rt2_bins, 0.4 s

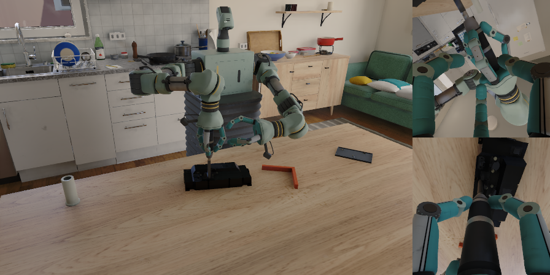R 526 -309 158, 0 0 -100, -78 63 0, 23, tips 0 -22 146, 18 8 145, -15 7 144. L 542 -230 200, -26 -96 -10, 96 -27 -1, 53, tips 0 35 146, 30 -18 147, -30 -17 146. Base. Camera 1375 -708 625, -83 38 -41, 42 91 -1

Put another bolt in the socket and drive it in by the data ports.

0 128 128 128 128 128 128 240 128 128 128 128 128 128 128 128 128 119 96 125 128 128 128 159 128 128 128 128 128 128 128 128 128 128 128 128
